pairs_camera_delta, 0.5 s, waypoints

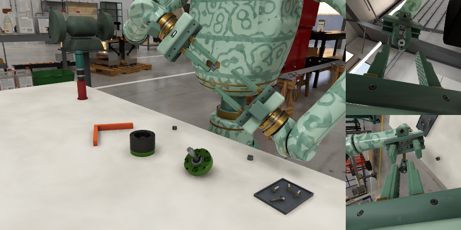R 87 -123 662, 73 67 -12, -63 74 25, 14. L 129 -77 653, -74 -67 12, -62 74 27, 44. Base. Camera 367, 3 -94 -33

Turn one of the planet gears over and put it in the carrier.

R: position x=-48 y=+29 z=+27 rotation rx=+7.0 ry=-4.0 rz=+16.6 grip=-14 | L: position x=-30 y=+46 z=-27 rotation rx=+22.9 ry=-7.4 rz=-19.0 | base forward=+0 left=+0 turn_left=+0.0
